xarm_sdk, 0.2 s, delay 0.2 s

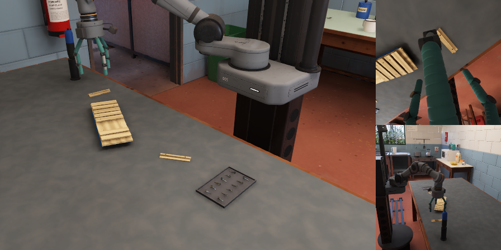R 408 -480 107, 2 15 -99, -11 -98 -15, 120. Base. Camera 1062 731 612, -60 -63 -49, -73 68 1
arm.set_servo_cartesian([408.1, -480.2, 107.3, -171.1, 0.0, -6.1])
arm.set_gripper_position(797)
base.move(0.0, 0.0, 0.0)

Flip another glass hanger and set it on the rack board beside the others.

arm.set_servo_cartesian([406.7, -478.8, 97.3, -171.1, 0.0, -6.1])
base.move(0.0, -0.2, 0.0)
